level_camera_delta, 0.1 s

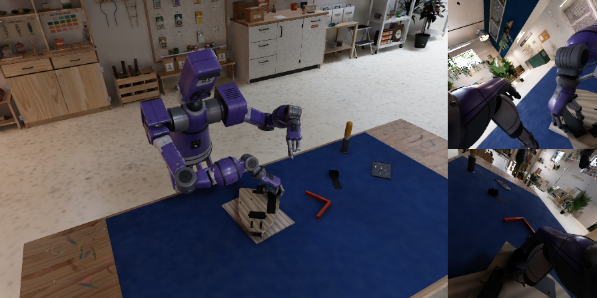R 179 1020 1161, 1 100 1, 99 -1 -15, 32, tips 15 24 124, 23 71 125, 6 71 125, -10 43 55. L 269 841 1223, -4 90 -43, 8 43 90, 64, tips 15 7 125, 15 -101 125, 6 -44 74, -10 -40 66. Base. Camera 1104, -3 54 84, 100 5 0

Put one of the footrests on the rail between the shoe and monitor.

R500502500500500500482t500512498i500493498m500494499r500499501 L500500500500500500499t500499500i500500500m500500500r500500500
